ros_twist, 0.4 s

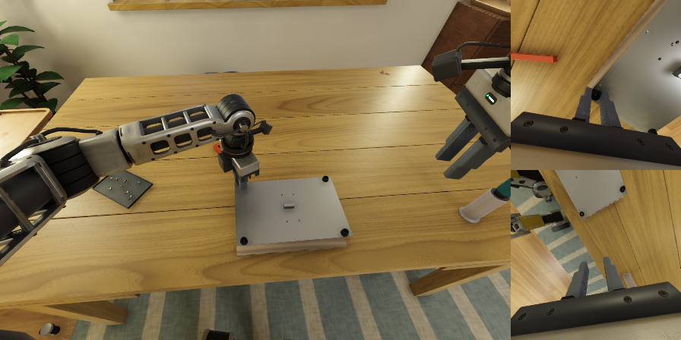R 370 -269 288, 0 0 -100, 100 -8 0, 27. L 459 79 77, 0 0 -100, -82 -58 0, 16. Base. Head 5 50. Camera 117 7 537, 64 6 -77, 10 -100 0

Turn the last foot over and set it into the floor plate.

right_twist: {linear: {x: 0.000, y: 0.000, z: 0.000}, angular: {x: 0.00, y: 0.00, z: 0.00}}
right_gripper: {position: 0.027}
left_twist: {linear: {x: 0.000, y: 0.000, z: -0.009}, angular: {x: 0.00, y: 0.00, z: 0.00}}
left_gripper: {position: 0.013}
cmd_vel: {linear: {x: 0.000, y: 0.000}, angular: {z: 0.000}}
head: {pan: 0.00, tilt: 0.00}
